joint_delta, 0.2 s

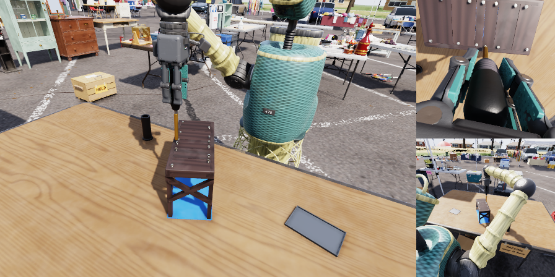R joints 140 29 53 85 -48 -88 117, 770 -159 346, 0 -1 -100, 97 24 0, 33. Torso joints 435. Base. Camera 1244 162 564, -77 -36 -53, -45 89 5

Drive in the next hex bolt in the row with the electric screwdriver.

R500500500499501499500490 B500500500
